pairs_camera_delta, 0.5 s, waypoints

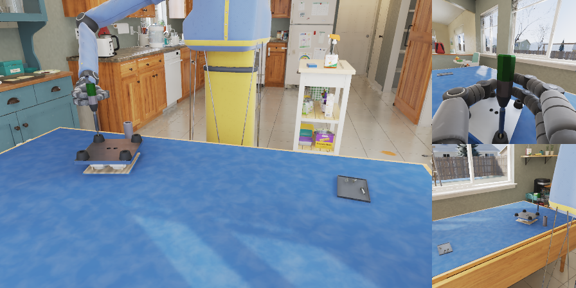R -486 -180 1198, 47 32 -82, -88 18 -44, 25, tips 0 -23 175, 15 25 177, -15 24 177. Base. Camera 522, 0 -93 -38

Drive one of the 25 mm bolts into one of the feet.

position x=+1 y=+3 z=+0 grip=-15 thumb thumb_x=+0 thumb_y=+25 thumb_z=-11 index index_x=+0 index_y=-23 index_z=-9 middle middle_x=+0 middle_y=-20 middle_z=-8
